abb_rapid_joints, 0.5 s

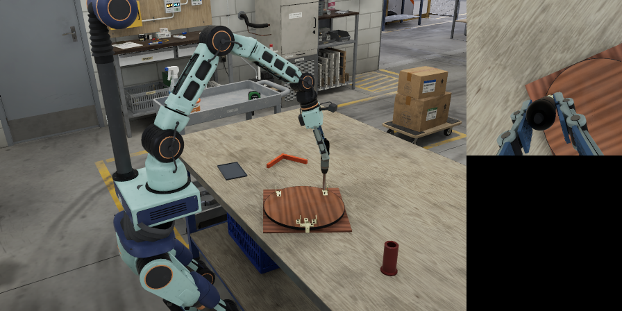R joints -7 33 -10 94 -7 39 42, 619 -57 945, 24 -18 -95, -62 -78 -1, 30. Torso joints 331. Base. Camera -314 -1274 1635, 38 83 -41, 90 -44 -6
MoveAbsJ [-6.7,32.6,-10.1,94.4,-7.2,39.3,42.2], vmax, fine, tool0;
g_MoveTo 30.2;
Set_torso [330.8];
Set_base [0.0,0.0,0.0];

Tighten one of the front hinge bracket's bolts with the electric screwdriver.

MoveAbsJ [-6.7,33.1,-10.2,94.8,-7.2,38.4,42.4], vmax, fine, tool0;
g_MoveTo 15.2;
Set_base [0.1,0.0,0.0];
